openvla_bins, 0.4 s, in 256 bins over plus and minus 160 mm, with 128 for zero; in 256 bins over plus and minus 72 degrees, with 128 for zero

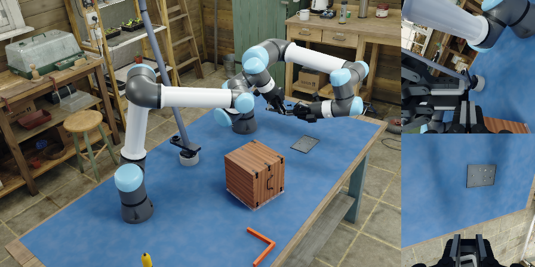R 361 -115 1679, 53 57 62, 52 -80 29, 17. L 407 -93 1668, -78 6 62, 54 56 62, 0. Camera 1183, -10 -84 -54

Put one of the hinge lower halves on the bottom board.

128 128 128 128 128 128 28 128 128 128 128 128 128 52
